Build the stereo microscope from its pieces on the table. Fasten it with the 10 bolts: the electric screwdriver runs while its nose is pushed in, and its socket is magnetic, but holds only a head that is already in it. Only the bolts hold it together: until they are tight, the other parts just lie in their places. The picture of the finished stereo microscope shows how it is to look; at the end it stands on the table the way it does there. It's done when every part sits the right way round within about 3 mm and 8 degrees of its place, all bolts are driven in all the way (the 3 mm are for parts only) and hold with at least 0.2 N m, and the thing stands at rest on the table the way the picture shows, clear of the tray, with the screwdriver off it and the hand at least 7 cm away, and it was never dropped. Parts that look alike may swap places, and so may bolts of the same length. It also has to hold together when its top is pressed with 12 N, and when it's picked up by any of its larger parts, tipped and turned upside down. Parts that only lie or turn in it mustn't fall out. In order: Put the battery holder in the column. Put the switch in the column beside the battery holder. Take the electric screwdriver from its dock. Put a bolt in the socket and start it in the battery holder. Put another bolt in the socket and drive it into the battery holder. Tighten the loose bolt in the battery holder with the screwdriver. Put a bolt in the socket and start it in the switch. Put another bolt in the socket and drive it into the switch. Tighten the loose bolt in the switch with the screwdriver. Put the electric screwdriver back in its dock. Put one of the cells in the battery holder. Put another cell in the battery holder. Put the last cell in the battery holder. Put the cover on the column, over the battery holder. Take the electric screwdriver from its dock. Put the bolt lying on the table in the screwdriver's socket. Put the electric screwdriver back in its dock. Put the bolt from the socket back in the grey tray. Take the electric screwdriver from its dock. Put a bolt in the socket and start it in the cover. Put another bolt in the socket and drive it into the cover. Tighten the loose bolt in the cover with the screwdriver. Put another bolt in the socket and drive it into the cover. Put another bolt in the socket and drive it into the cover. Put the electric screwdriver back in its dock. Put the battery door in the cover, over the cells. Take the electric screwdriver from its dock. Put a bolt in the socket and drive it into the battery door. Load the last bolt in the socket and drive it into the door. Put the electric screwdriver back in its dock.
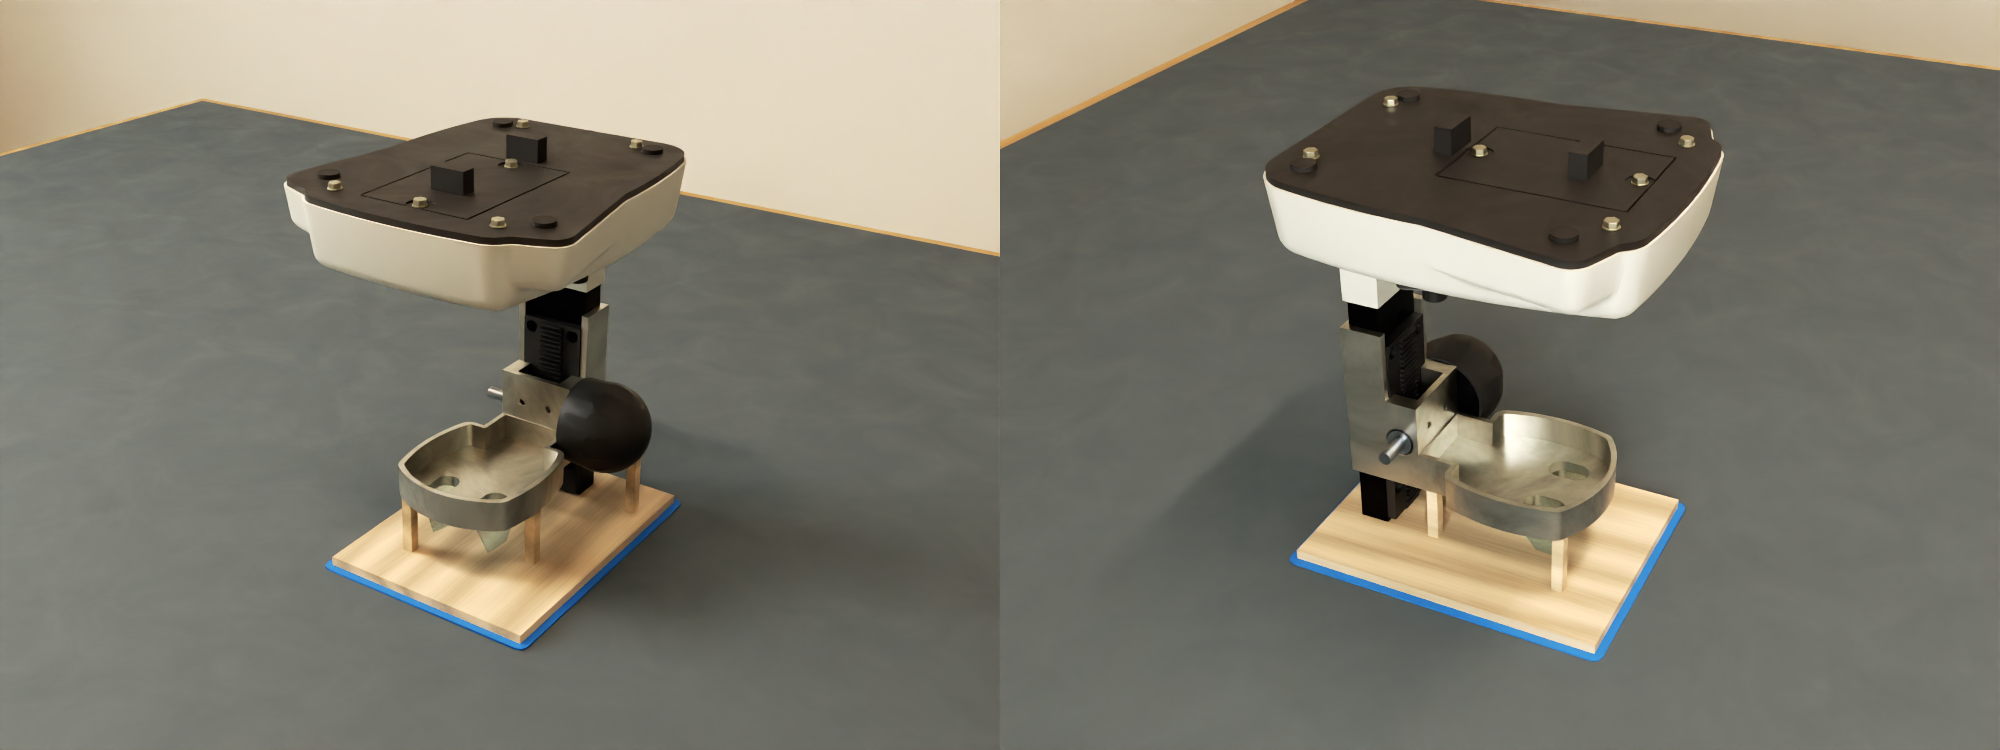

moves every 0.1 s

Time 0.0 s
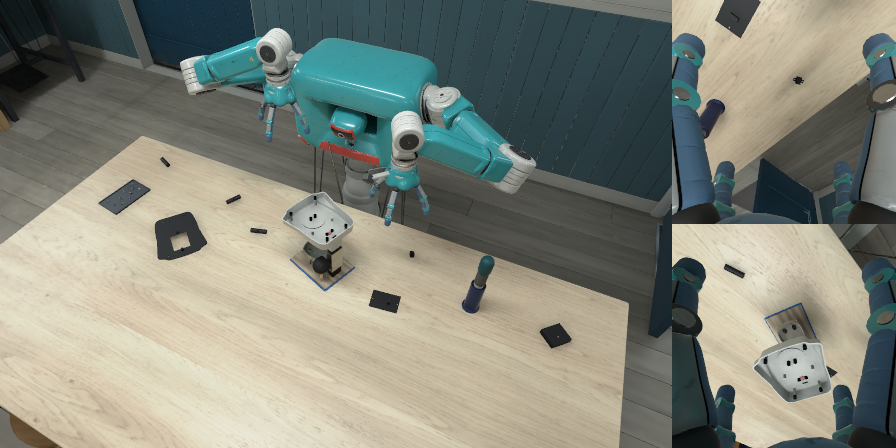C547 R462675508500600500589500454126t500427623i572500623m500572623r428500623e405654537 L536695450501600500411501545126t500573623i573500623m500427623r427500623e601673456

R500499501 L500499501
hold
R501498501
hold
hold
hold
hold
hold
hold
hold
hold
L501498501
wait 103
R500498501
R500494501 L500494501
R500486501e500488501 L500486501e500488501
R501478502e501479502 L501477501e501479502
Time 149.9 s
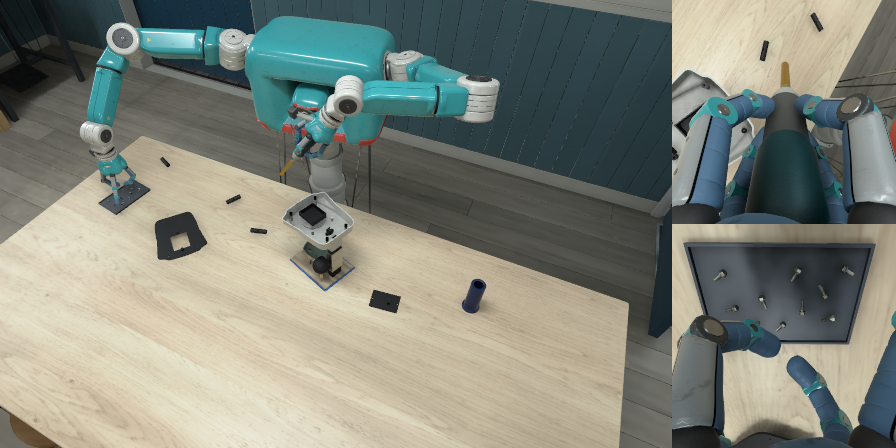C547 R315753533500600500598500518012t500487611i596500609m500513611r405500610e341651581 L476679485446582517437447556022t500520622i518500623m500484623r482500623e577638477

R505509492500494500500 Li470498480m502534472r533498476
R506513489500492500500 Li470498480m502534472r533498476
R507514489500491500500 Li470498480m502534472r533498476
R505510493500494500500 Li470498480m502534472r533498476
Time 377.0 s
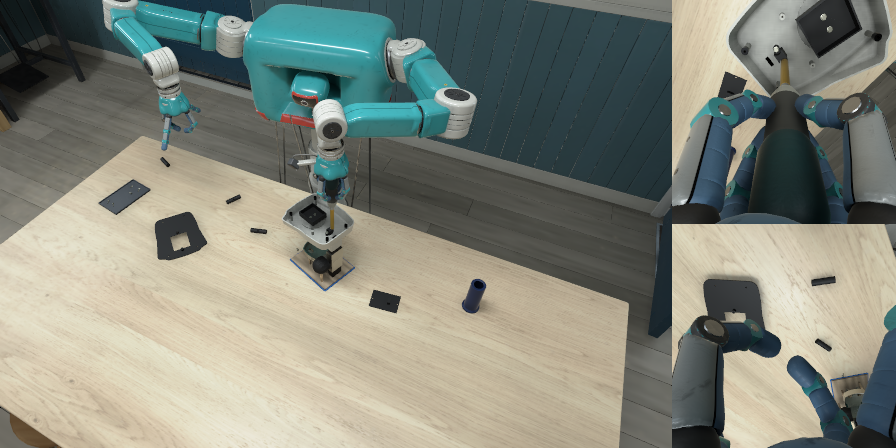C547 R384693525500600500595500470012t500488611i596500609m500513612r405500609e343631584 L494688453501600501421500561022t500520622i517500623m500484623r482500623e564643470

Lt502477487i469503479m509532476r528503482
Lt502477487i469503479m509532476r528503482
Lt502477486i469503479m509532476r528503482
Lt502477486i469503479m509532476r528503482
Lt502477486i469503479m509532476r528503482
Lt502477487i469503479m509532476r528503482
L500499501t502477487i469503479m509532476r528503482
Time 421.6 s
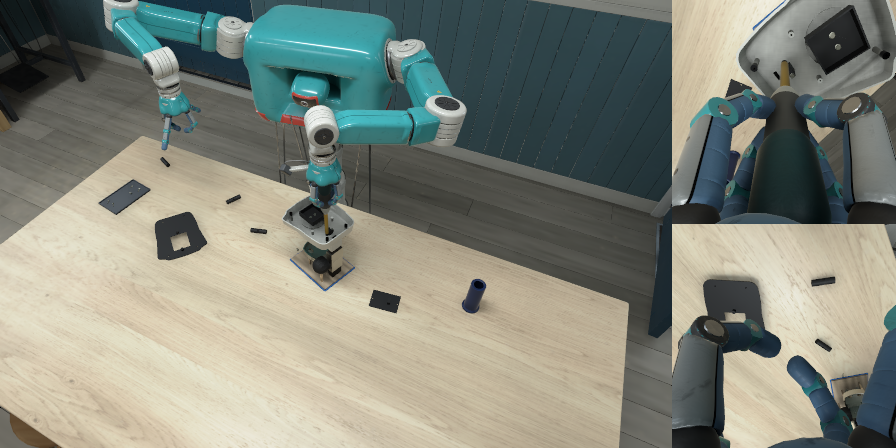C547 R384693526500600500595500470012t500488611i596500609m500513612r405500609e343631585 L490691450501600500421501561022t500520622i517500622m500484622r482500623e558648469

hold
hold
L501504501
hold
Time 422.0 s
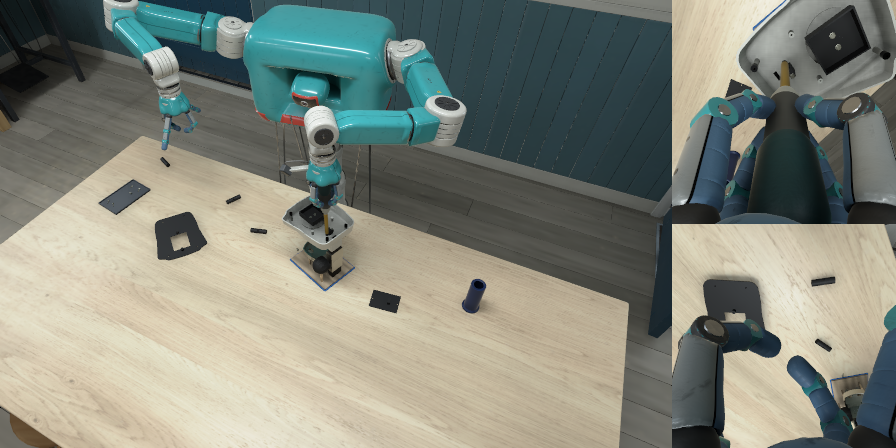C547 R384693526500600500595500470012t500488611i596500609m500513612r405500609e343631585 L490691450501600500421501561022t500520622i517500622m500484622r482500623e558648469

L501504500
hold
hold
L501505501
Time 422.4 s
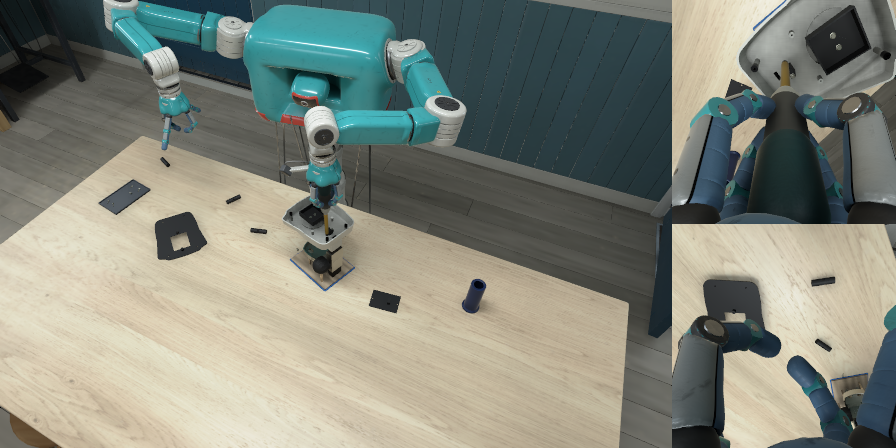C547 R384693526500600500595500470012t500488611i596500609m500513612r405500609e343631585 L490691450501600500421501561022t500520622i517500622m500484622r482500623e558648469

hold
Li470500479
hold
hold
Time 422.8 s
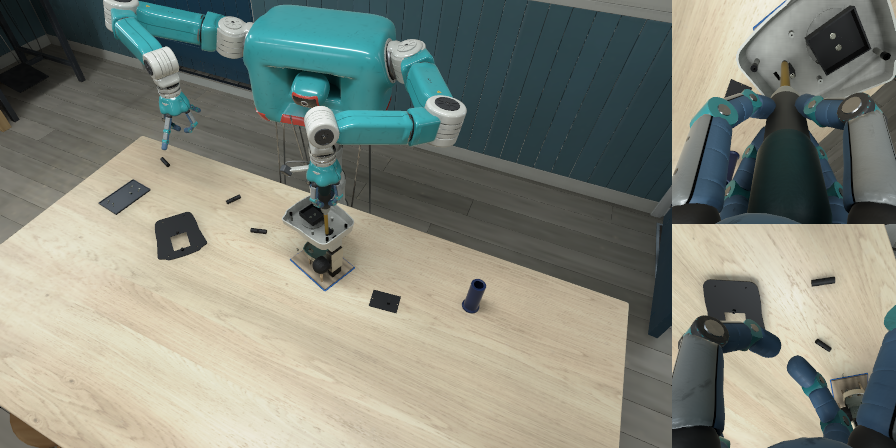C547 R384693526500600500595500470012t500488611i596500609m500513612r405500609e343631585 L490691450501600500420501560022t500520622i517500622m500484622r482500623e559648469

L501504500
L501504500
hold
hold
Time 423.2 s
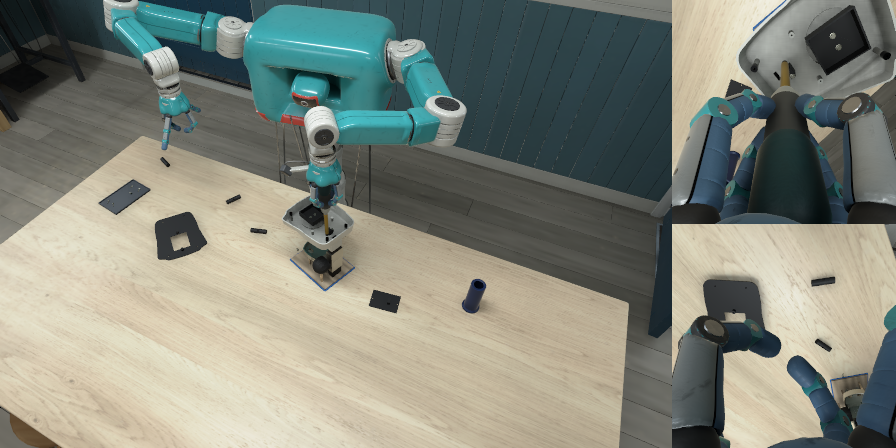C547 R384693526500600500595500470012t500488611i596500609m500513612r405500609e343631585 L490691450501600500421501561022t500520622i517500622m500484622r482500623e559648469

hold
hold
hold
hold
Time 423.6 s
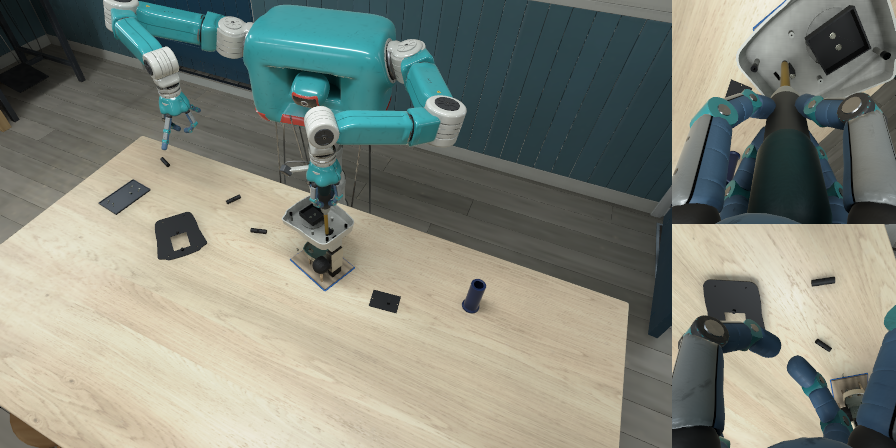C547 R384693526500600500595500470012t500488611i596500609m500513612r405500609e343631585 L490691450501600500421501561022t500520622i517500622m500484622r482500623e559648469

hold
hold
hold
hold
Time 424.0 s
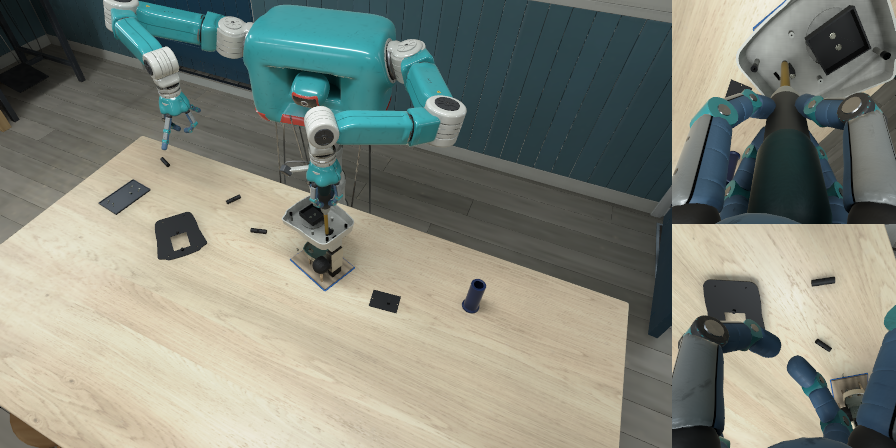C547 R384693526500600500595500470012t500488611i596500609m500513612r405500609e343631585 L490691450501600500421501561022t500520622i517500622m500484622r482500623e559648469

hold
hold
Lm501533476
Lm501533476
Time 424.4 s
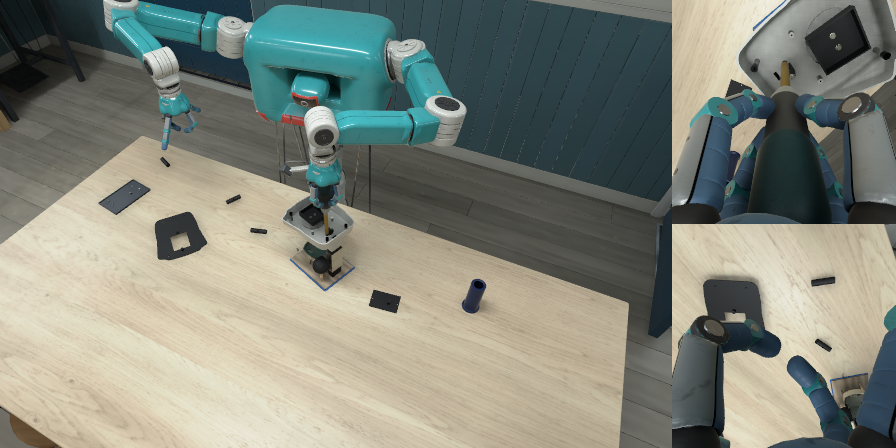C547 R384693526500600500595500470012t500488611i596500609m500513612r405500609e343631585 L490691450501600500421501561022t500520622i517500622m500484622r482500623e559648469

Lm501533476
Lm501533476
Lm501533476
Lm501533476
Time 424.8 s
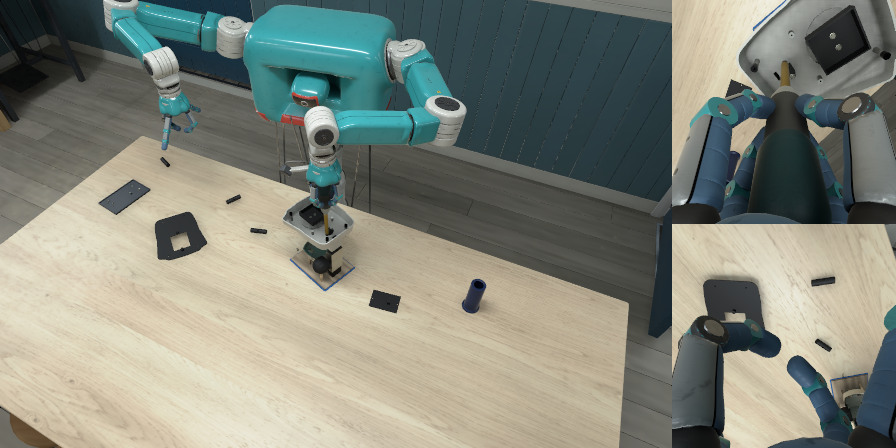C547 R384693526500600500595500470012t500488611i596500609m500513612r405500609e343631585 L490691450501600500421501561022t500520622i517500622m500484622r482500623e559648469

Lm501533476
Lm501533476
Lm501533476
Lm501533476
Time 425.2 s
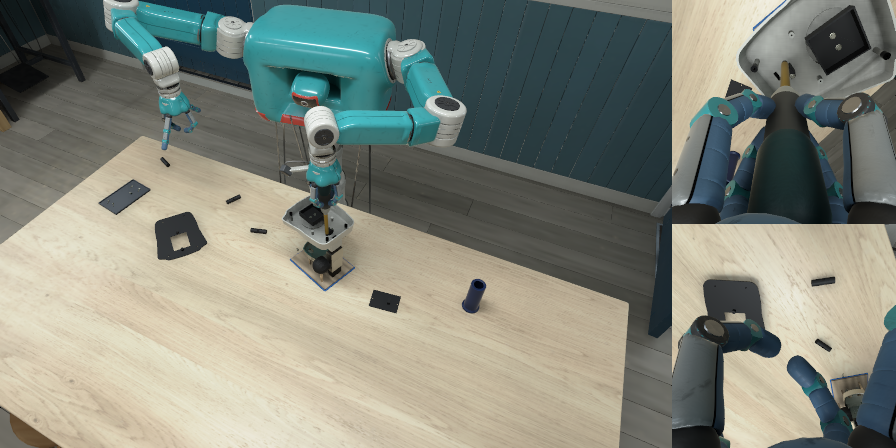C547 R384693526500600500595500470012t500488611i596500609m500513612r405500609e343631585 L490691450501600500421501561022t500520622i517500622m500484622r482500623e559648469

Lm501533476
Lm501533476
Lm501533476
Lm501533476
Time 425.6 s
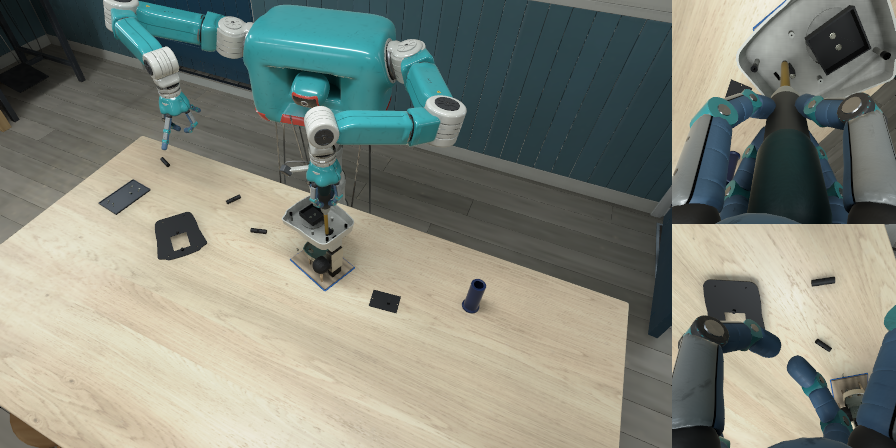C547 R384693526500600500595500470012t500488611i596500609m500513612r405500609e343631585 L490691450501600500421501561022t500520622i517500622m500484622r482500623e559648469

Li470501479m501533476
Li470501479m501533476
Li470501479m501533476
Li470501479m501533476
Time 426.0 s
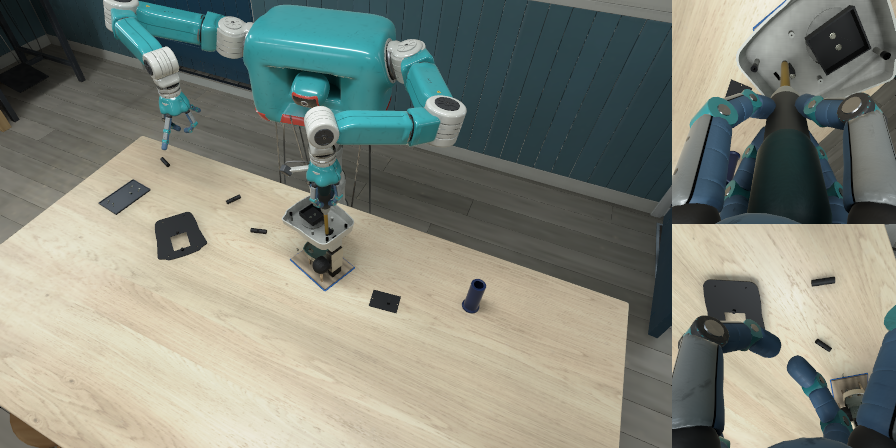C547 R384693526500600500595500470012t500488611i596500609m500513612r405500609e343631585 L490691450501600500421501561022t500520622i517500622m500484622r482500623e559648469

Li470501479m501533476
Li470501479m501533476
Li470501479m501533476
L501502501i470501479m501533476
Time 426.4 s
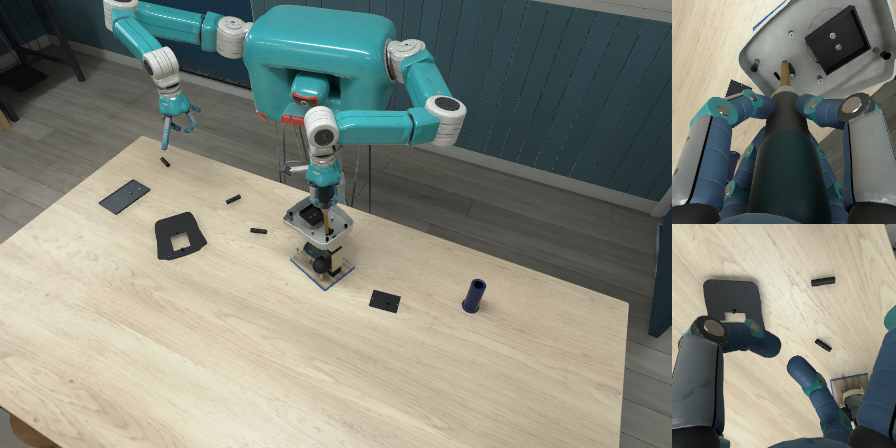C547 R384693526500600500595500470012t500488611i596500609m500513612r405500609e343631585 L490691450501600500421501561022t500520622i517500622m500484622r482500623e559648469

L501497501i470501479m501533476
L501488500i470501479m501533476
L502480500i470501479m501533476
L507469499m501533475r533501477e504480502
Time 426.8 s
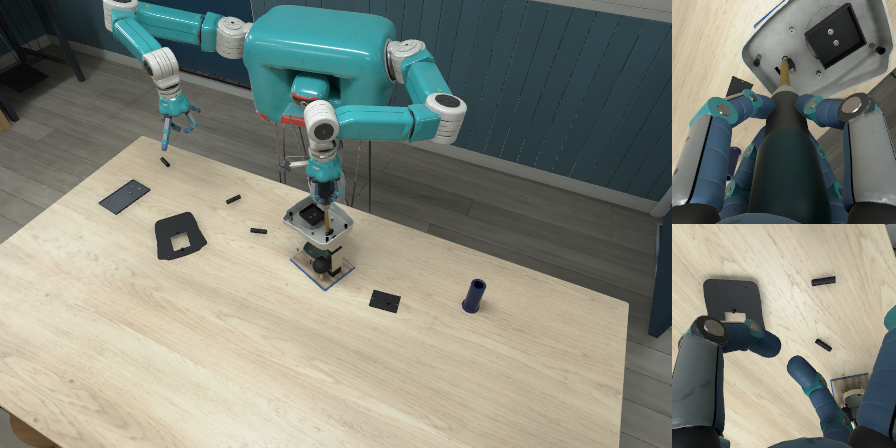C547 R384693525500600500595500470012t500488611i596500609m500513612r405500609e343631585 L491686450502600501421501561022t500520622i518500622m500484622r482500623e558646469

L516467498m501533475r533501477e512474504
L530474493m501533475r533501477
L542485489m501533475r533501477
L548493485m501533475r533501477
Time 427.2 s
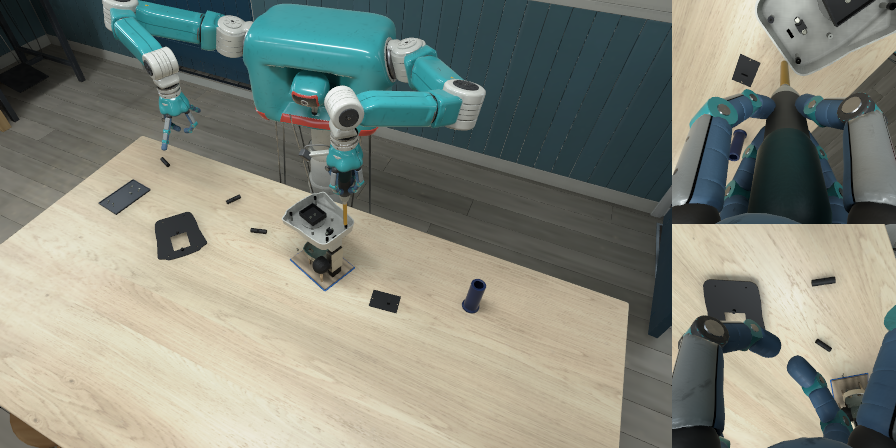C547 R384693525500600500595500470012t500488611i596500609m500513612r405500609e343631584 L502677447502600501421501561022t500520622i518500622m500484622r482500623e568639472

L549500484i469501478m501533475r533501477
L550505484i469501478m501533475r533501477
L551508484i470501478m501533475r533501477
L552510484i470501479m501533475r533501477
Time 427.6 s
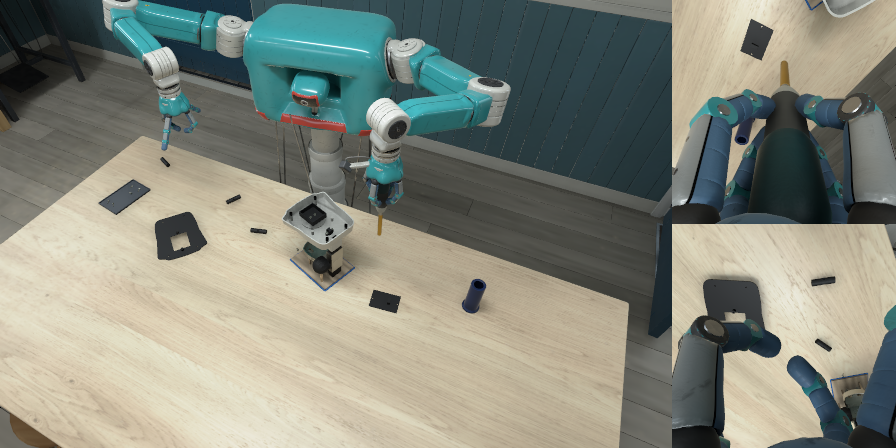C547 R384693525500600500595500470012t500488611i596500609m500513612r405500609e343631584 L527681438502600501421501561022t500520622i517500622m500484622r482500623e583641477

L553510485i470501479m501533475r533501477
L552510485i470501479m501533475r533501477
L552510484i470501478m501533475r533501477e524500516
L551510485i470501478m501533475r533501477
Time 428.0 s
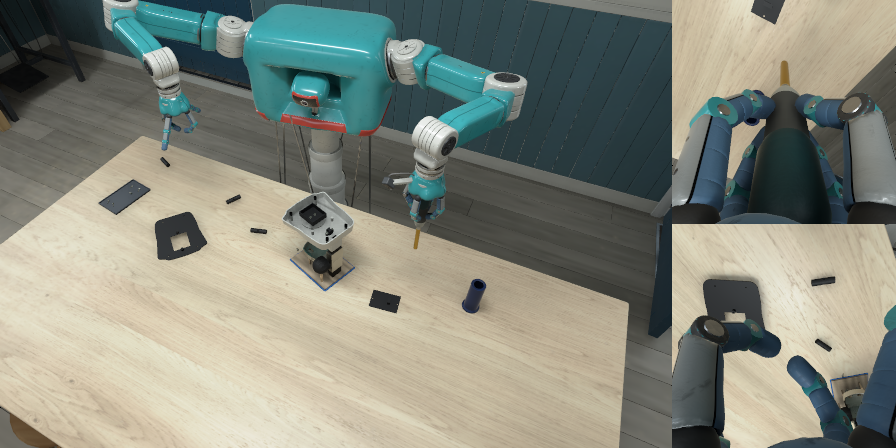C547 R384693525500600500595500470012t500488611i596500609m500513612r405500609e343631584 L550686431502600501421501561022t500520622i517500622m500484622r482500623e596642484

L550510485i470501479m501533475r533501477
L551511485i470501479m501533475r533501477
L552512484i470501479m501533475r533501477
L552511483i470501479m501533475r533501477
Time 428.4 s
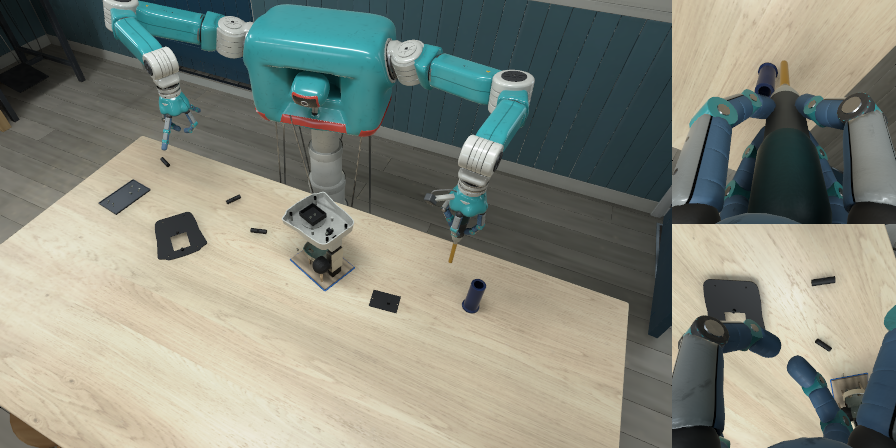C547 R384693525500600500595500470012t500488611i596500609m500513612r405500609e343631585 L572692425501600501421500561022t500520622i517500622m500484622r482500623e602643489

L550511483i470501479m501533475r533501477
L542513487i470501479m501533475r533501477
L531515492i470501479m501533475r533501477
L518514496i470501479m501533475r533501477
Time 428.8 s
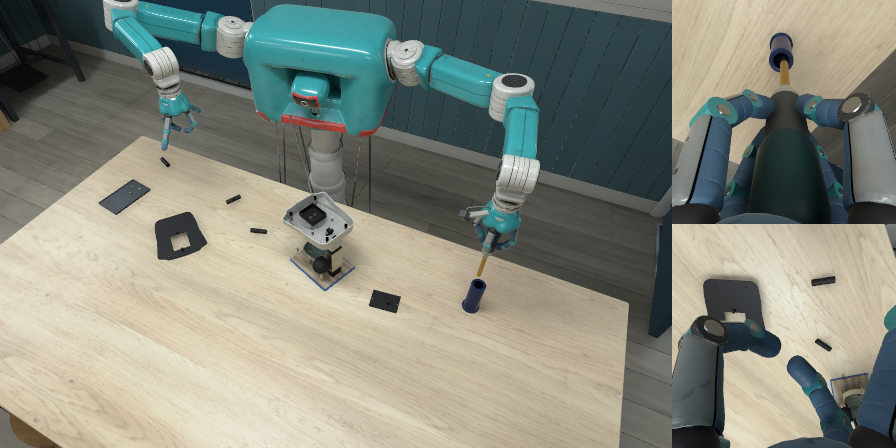C547 R384693525500600500595500470012t500488611i596500609m500513612r405500609e343631585 L588699419501600501421500561022t500520622i517500622m500484622r482500623e603646489

L508510500i470501479m501533475r533501477
L503504501i470501479m501533475r533501477
L501499501i470501479m501533475r533501477
Li470501479m501533475r533501477
Li470501479m501533475r533501477
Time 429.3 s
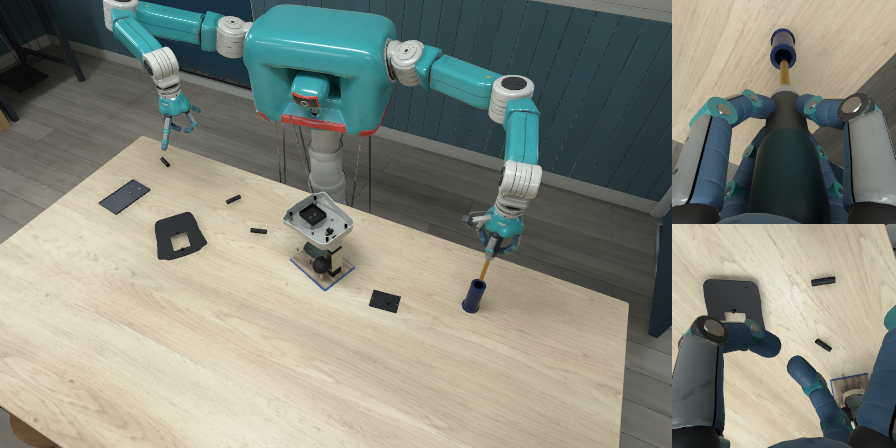C547 R384693525500600500595500470012t500488611i596500609m500513612r405500609e343631585 L590702419502600501421501561022t500520622i517500622m500484622r482500623e604648490

Li470501479m501533475r533501477
Li470501479m501533475r533501477
Li470501479m501533475r533501477
Li470501479m501533475r533501477
Li470501479m501533475r533501477
Li470501479m501533475r533501477
Li470501479m501533475r533501477
Li470501479m501533475r533501477
Li470501479m501533475r533501477
Li470501479m501533475r533501477
Li470501479m502533475r533501477
L500499501i470501479m502533475r533501477
L500505501i470501479m502533475r533501477
L499511501500500501500i470501479m502533475r533501477
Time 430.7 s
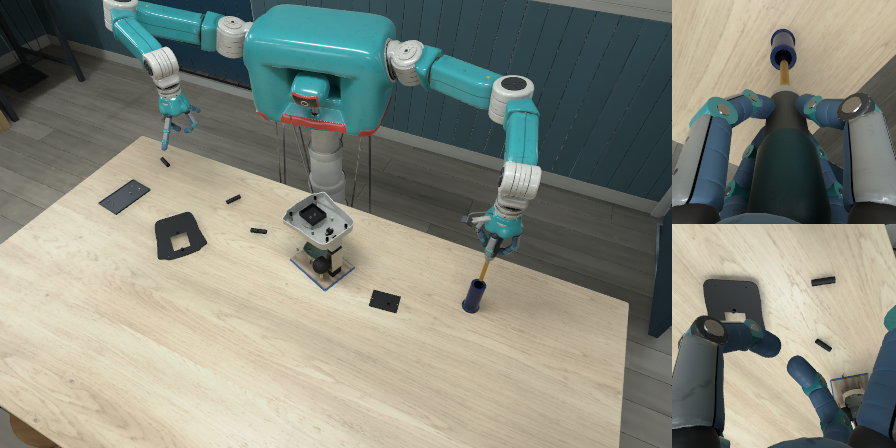C547 R384693525500600500595500470012t500488611i596500609m500513612r405500609e343631585 L589703419502600501421501561022t500520622i517500622m500484622r482500623e604648490

L500517500i470502479m502533475r533501477
L500522500i470502479m502533475r533501477
L499528501i470502479m502533475r533501477
L499531502i470502479m502533475r533502477
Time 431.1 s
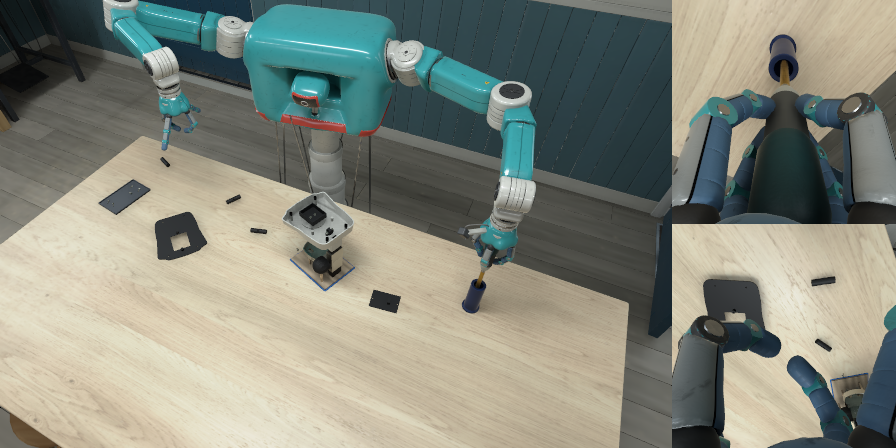C547 R384693525500600500595500470012t500488611i596500609m500513612r405500609e343631585 L589714419501600501421500561022t500520622i517500622m500484622r482500623e603653489

L500533501i470502479m502533475r533502477
L500531501i470502479m502533475r533502477
L501525501i470502479m502533475r533502477
L501518501i470502479m502533475r533502477
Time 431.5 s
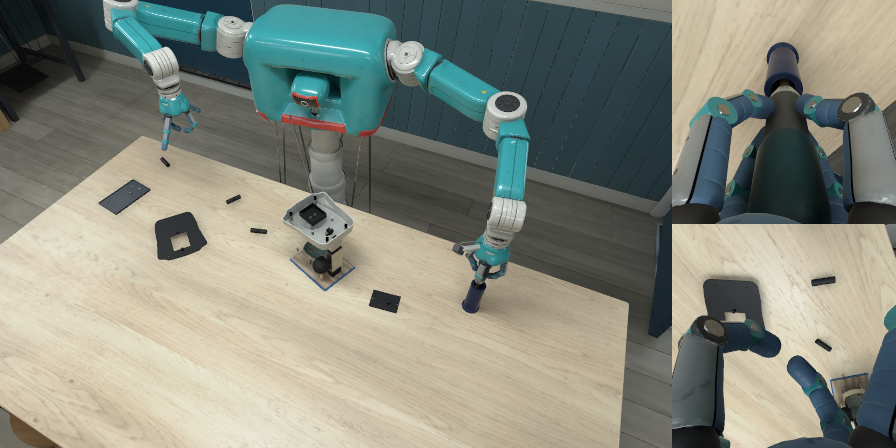C547 R384693525500600500595500470012t500488611i596500609m500513612r405500609e343631585 L589727419501600501421500561022t500520622i517500622m500484622r482500623e602659488

L501512501i470502479m502533475r533502477
L500508501i470502479m502533475r533502477
L499504500i470502479m502533475r533502477
L498503501i470502479m502533475r533502477
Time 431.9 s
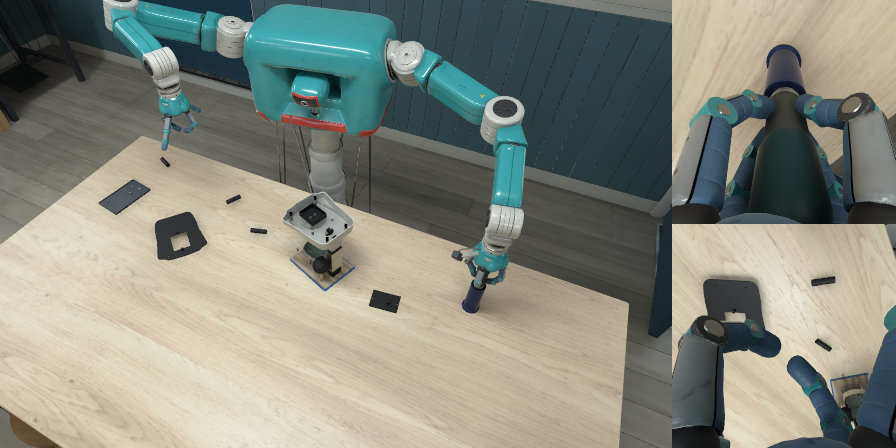C547 R384693526500600500595500470012t500488611i596500609m500513612r405500609e343631585 L590733419501600501421500561022t500520622i517500622m500484622r482500623e601662488

L498502501t500477486i470502479m502533475r533502477
Li470502479m502533475r533502477
Li470502479m502533475r533502477
Li470502479m502533475r533502477
L498503501t500481490i475502485m502528482r528502484
Lt500492497i490501496m501512495r512501495
Lt500501500i501500500m500499500r499500500
Lt500502500i502500500m500498500r498500500
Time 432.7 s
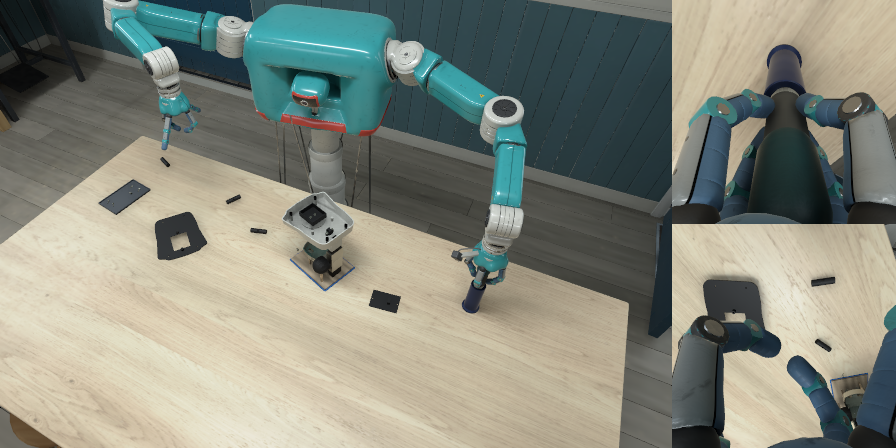C547 R384693526500600500595500470012t500488611i596500609m500513612r405500609e343631585 L589733419501600500420501561023t500521623i518500623m500484623r482500623e601662488

Lt500503500i503500500m500497500r497500500
Lt500504500i504500500m500497500r497500500
Lt500511500i513500500m500485500r487500500
Lt500519500i520500500m500476499r479500499
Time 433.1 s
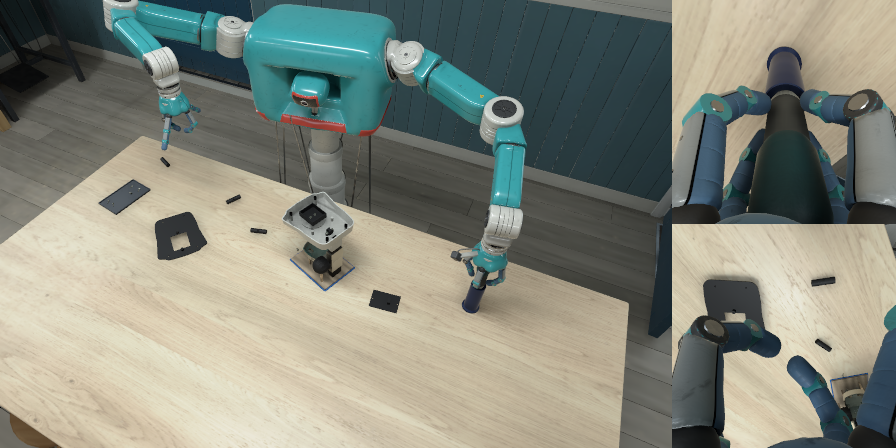C547 R384693526500600500595500470012t500488611i596500609m500513612r405500609e343631585 L589733419501600500421500561031t500525623i522500623m500480623r478500623e601662488

Lt500523500i525500500m500473500r475500500
Lt500516500
Li512500500
Lm500496500
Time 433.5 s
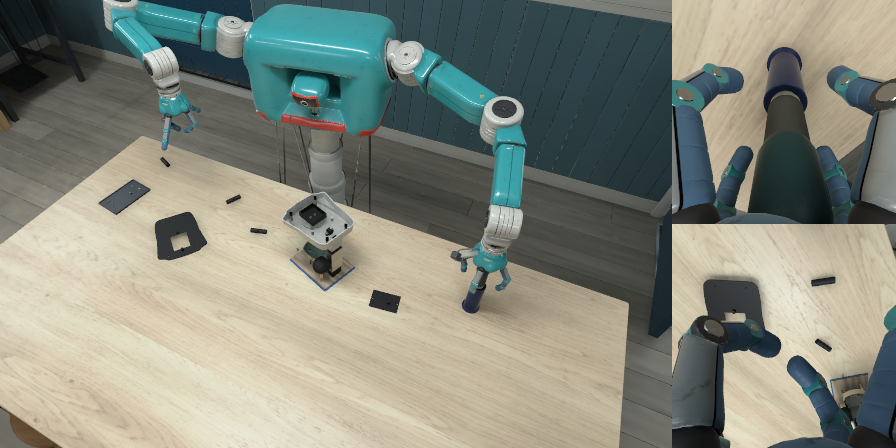C547 R384693526500600500595500470012t500488611i596500609m500513612r405500609e343631585 L589733419501600500421500561080t500547623i545500623m500454623r454500623e601662488

hold
hold
hold
hold
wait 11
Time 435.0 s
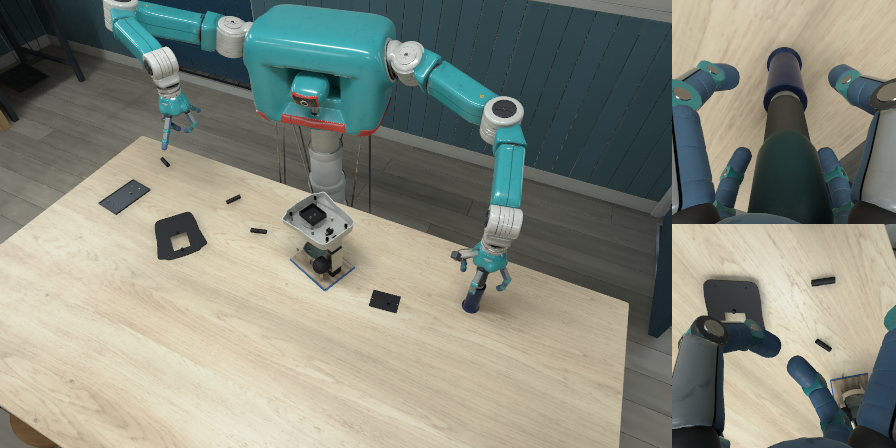C547 R384693526500600500595500470012t500488611i596500609m500513612r405500609e343631585 L589733419501600500421500561083t500548623i549500623m500452623r451500623e601662488

hold
hold
hold
hold
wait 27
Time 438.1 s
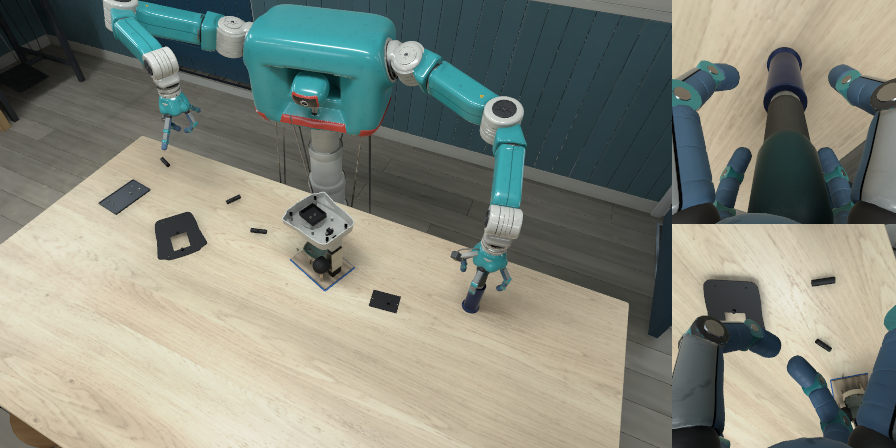C547 R384693526500600500595500470012t500488611i596500609m500513612r405500609e343631585 L589733419501600500421500561083t500548623i549500623m500452623r451500623e601662488

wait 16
Rt500498502m500502501
Rt500487509m500513509
Rt500465515m500534515
Rt500453511m500551511
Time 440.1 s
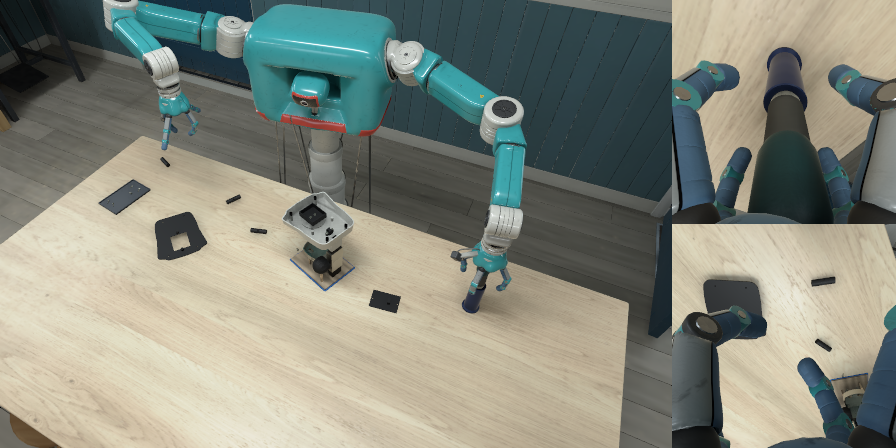C547 R384693526500600500595500470037t500475620i596500609m500524620r405500609e343631585 L589733419501600500421500561083t500548623i549500623m500452623r451500623e601662488

Rt500454503m500548503
Rt500470497
Rt500485497
hold
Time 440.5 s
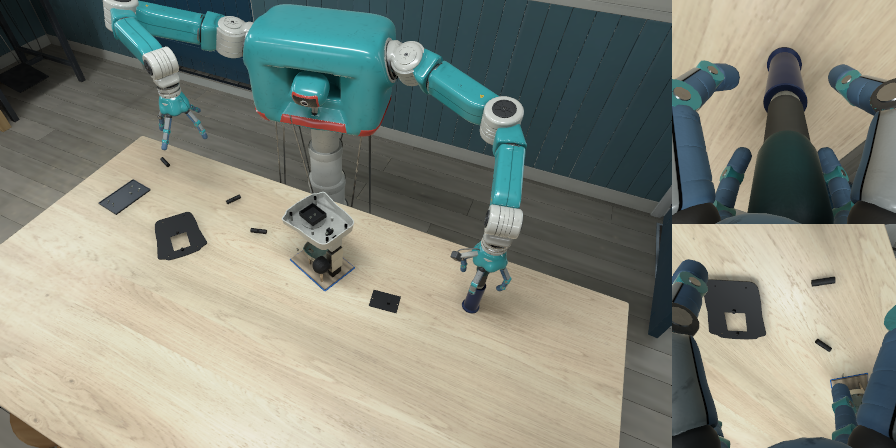C547 R384693526500600500595500470126t500429623i596500609m500571624r405500609e343631585 L589733419501600500421500561083t500548623i549500623m500452623r451500623e601662488

hold
hold
hold
hold
R502502500500499500500t500509500m500492500
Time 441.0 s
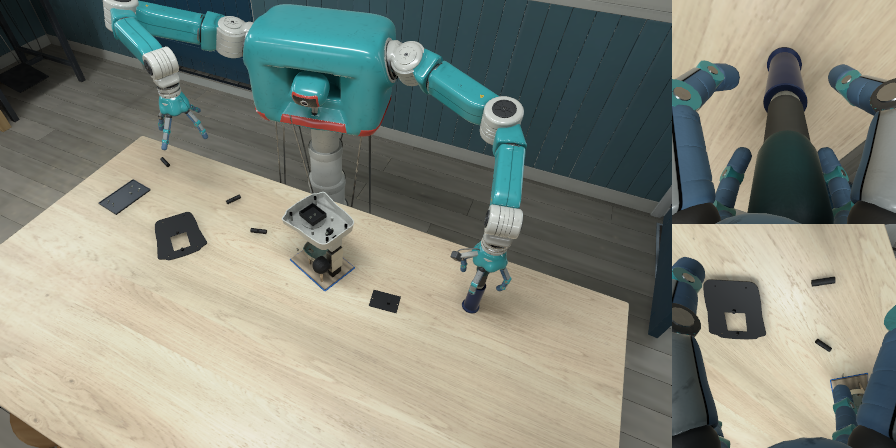C547 R384693526500600500595500470126t500427623i596500609m500572623r405500609e343631585 L589733419501600500421500561083t500548623i549500623m500452623r451500623e601662488

R505509501501498501500t500513500m500488500
R510521501503495502500t500512500
R517533501505492503500t500509499m500490499
R520541500505490503500t500506500m500490500
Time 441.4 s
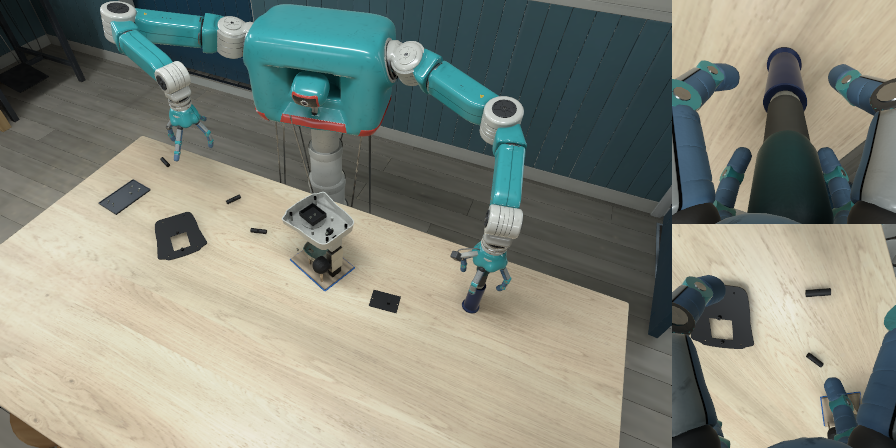C547 R389705526497600505598504479102t500442623i596500609m500558623r405500609e343635577 L589733419501600500421500561083t500548623i549500623m500452623r451500623e601662488

R521545499506489503500t500505500m500489500
R521546499506489503500t500505500m500489500e508527458
R521545499506489503500t500506500m500496500 Le498498499
R521543499506490503500t500507500m500496500
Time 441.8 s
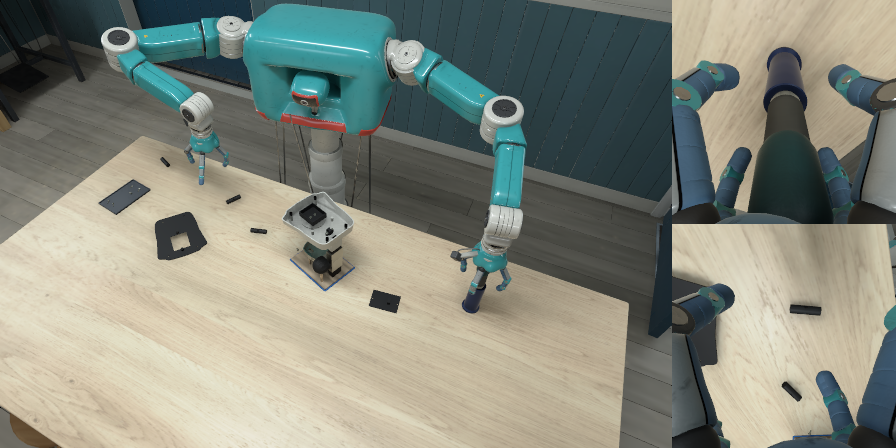C547 R397723526492599512599509494087t500448623i596500609m500548623r405500609e346646559 L589733419501600500421500561083t500548623i549500623m500452623r451500623e601661488

R521546499506490502500m500499500
R521548499507489502500t500502500m500488499r500500499
R522547498507489502500t500512499i497500502m500474495r502500502
R522544498506490502500t500523496i495500505m500463488r505500504
